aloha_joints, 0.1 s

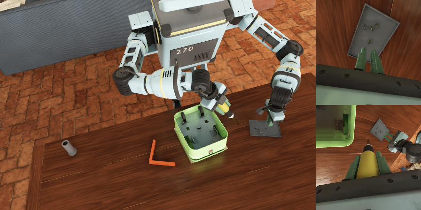R joints 115 27 -84 95 99 -67 37, 525 -5 1044, 9 49 -87, -52 77 38, 36. L joints 77 40 -62 91 63 -93 123, 525 254 820, 1 0 -100, -99 17 -1, 12. Torso joints 439. Base. Camera 1095 -323 1862, -64 5 -77, 23 97 -13
[1.342, 0.698, -1.080, 1.584, 1.098, -1.622, 2.154, 0.11, 2.010, 0.477, -1.471, 1.658, 1.722, -1.174, 0.643, 0.32, 0.439, 0.000, 0.000, 0.000]

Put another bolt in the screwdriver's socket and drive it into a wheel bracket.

[1.342, 0.697, -1.081, 1.583, 1.099, -1.622, 2.154, 0.11, 2.010, 0.479, -1.470, 1.660, 1.723, -1.174, 0.644, 0.23, 0.439, 0.000, 0.000, 0.000]
